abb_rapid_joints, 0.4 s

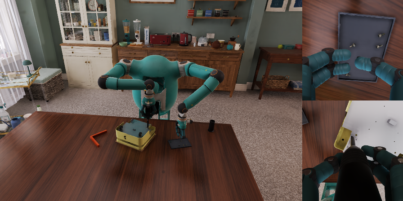R joints 91 37 -72 112 -91 92 -2, 358 -17 186, -1 -3 -100, 9 -100 3, 22, tips 0 -19 146, 12 21 146, -12 18 147. L joints 97 61 -114 113 84 -51 -89, 393 217 45, 0 0 -100, 95 33 0, 5, tips 0 12 130, 12 -10 131, -12 -10 130. Torso joints 480. Base. Camera 1551 108 922, -89 -8 -46, -9 100 1
T_ROB_R: MoveAbsJ [91.2,36.7,-71.9,111.6,-91.4,91.6,-1.8], vmax, fine, tool0;
T_ROB_R: g_MoveTo 21.5;
T_ROB_R: Set_thumb [0.0,-19.4,145.6];
T_ROB_R: Set_index [11.5,20.9,146.4];
T_ROB_R: Set_middle [-11.5,17.6,146.6];
T_ROB_L: MoveAbsJ [96.8,60.6,-114.4,112.7,84.0,-50.6,-89.4], vmax, fine, tool0;
T_ROB_L: g_MoveTo 5.0;
T_ROB_L: Set_thumb [0.0,11.7,129.6];
T_ROB_L: Set_index [11.5,-10.4,130.6];
T_ROB_L: Set_middle [-11.5,-10.3,130.5];
Set_torso [479.6];
Set_base [0.0,0.0,0.0];

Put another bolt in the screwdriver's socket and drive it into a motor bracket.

T_ROB_R: MoveAbsJ [88.2,35.7,-69.3,111.4,-93.2,94.3,-2.1], vmax, fine, tool0;
T_ROB_R: g_MoveTo 6.5;
T_ROB_R: Set_thumb [0.0,11.3,128.7];
T_ROB_R: Set_index [11.5,-6.4,133.4];
T_ROB_R: Set_middle [-11.5,-4.7,136.2];
T_ROB_L: g_MoveTo 5.1;
T_ROB_L: Set_thumb [0.0,11.9,130.0];
T_ROB_L: Set_index [11.5,-10.8,130.7];
T_ROB_L: Set_middle [-11.5,-10.0,130.6];
Set_base [-0.1,0.1,0.0];
